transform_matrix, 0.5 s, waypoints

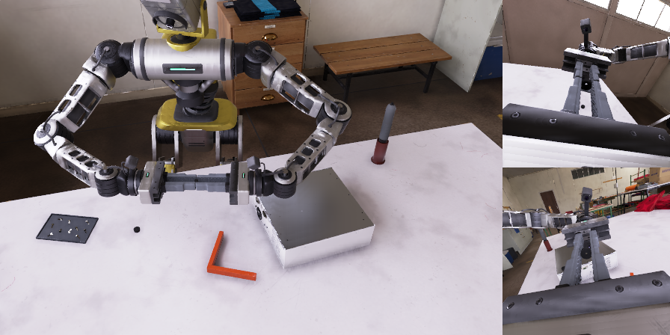R 472 56 987, 0 100 0, 100 0 0, 17. L 472 80 986, 0 -100 0, -100 0 0, 17. Base. Camera 1261 209 1710, -76 0 -65, -1 100 0
right matrix: 0.000 1.000 -0.002 0.472 -0.002 0.002 1.000 0.056 1.000 0.000 0.002 0.987; gripper: 0.017
left matrix: 0.000 -1.000 -0.004 0.472 -0.004 0.004 -1.000 0.080 1.000 0.000 -0.004 0.986; gripper: 0.017
base: 0.000 0.000 0.000

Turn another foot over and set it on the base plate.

right matrix: 0.000 1.000 -0.006 0.472 -0.002 0.006 1.000 0.057 1.000 0.000 0.002 0.987; gripper: 0.030
left matrix: 0.000 -1.000 -0.009 0.471 -0.004 0.009 -1.000 0.079 1.000 0.000 -0.004 0.986; gripper: 0.009
